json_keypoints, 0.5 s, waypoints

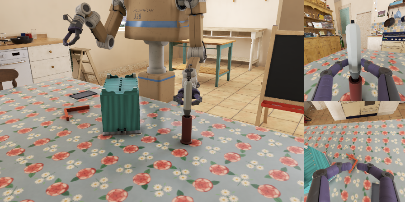R 525 -171 336, 64 20 -75, 8 -98 -19, 9, tips 0 -13 130, 0 13 130. L 487 541 166, 87 49 -3, 49 -87 0, 23, tips 0 21 145, 0 -19 146. Base. Camera 1268 1015 494, -72 -61 -33, -64 77 -1
{"right": {"points": [448.5, -194.2, 426.0, 523.8, -156.4, 339.2, 526.1, -185.0, 333.7], "thumb": [0.0, -13.3, 129.7], "index": [0.0, 12.5, 130.3]}, "left": {"points": [382.5, 481.3, 168.6, 497.5, 521.8, 165.5, 476.1, 559.3, 165.6], "thumb": [0.0, 20.7, 145.0], "index": [0.0, -19.1, 145.9]}, "base": [0.0, 0.0, 0.000]}

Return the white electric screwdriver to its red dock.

{"right": {"points": [448.3, -194.5, 426.0, 523.6, -156.5, 339.3, 525.9, -185.3, 333.8], "thumb": [0.0, -13.1, 129.8], "index": [0.0, 11.9, 130.4]}, "left": {"points": [382.8, 481.9, 156.5, 493.8, 529.6, 153.1, 479.6, 554.2, 153.2], "thumb": [0.0, -6.7, 132.1], "index": [0.0, 19.2, 124.7]}}
